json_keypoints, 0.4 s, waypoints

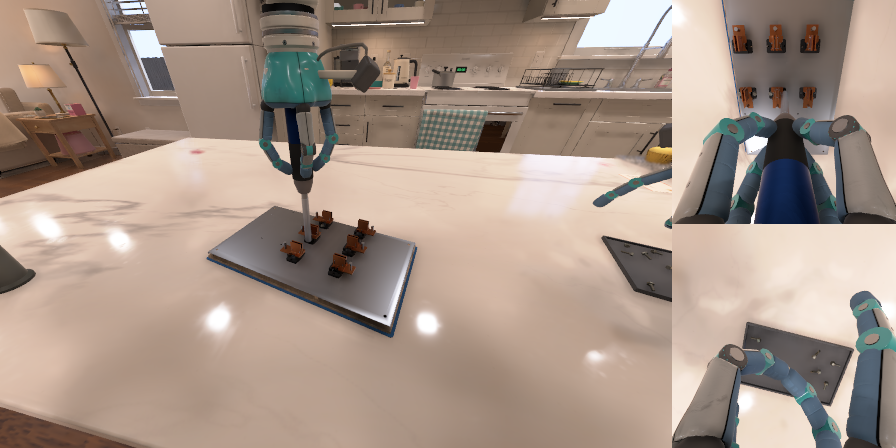R 462 -441 81, -2 19 -98, 53 -83 -17, 0, tips 0 -4 110, 75 0 122, 0 6 111, -75 0 122. L 469 80 155, 0 0 -100, -91 -41 0, 23, tips 0 19 122, 18 0 121, 0 -18 121, -19 0 121. Base. Camera 165 7 262, 83 7 -56, 8 -100 0
{"right": {"points": [465.2, -463.1, 198.8, 457.0, -432.5, 82.6, 467.5, -449.1, 79.2], "thumb": [0.0, -4.4, 110.4], "index": [75.2, 0.0, 121.8], "middle": [0.0, 6.1, 110.6], "ring": [-75.4, 0.0, 122.1]}, "left": {"points": [468.9, 80.6, 274.5, 449.1, 71.2, 154.6, 488.8, 88.8, 154.5], "thumb": [0.0, 19.3, 121.7], "index": [17.6, 0.0, 121.5], "middle": [0.0, -17.6, 121.2], "ring": [-19.2, 0.0, 121.5]}, "base": [0.0, 0.0, 0.000]}

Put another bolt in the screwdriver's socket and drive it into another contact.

{"right": {"points": [459.6, -448.4, 199.4, 445.3, -408.8, 86.6, 463.5, -417.4, 83.1], "thumb": [0.0, -0.8, 107.6], "index": [75.6, 0.0, 121.6], "middle": [0.0, -1.0, 105.3], "ring": [-75.9, 0.0, 121.7]}, "left": {"points": [468.9, 80.7, 270.5, 455.5, 74.3, 150.6, 481.9, 86.0, 150.5], "thumb": [0.0, -7.8, 104.5], "index": [-20.4, -2.0, 90.5], "middle": [-2.0, 21.3, 85.4], "ring": [20.7, -1.0, 86.5]}}
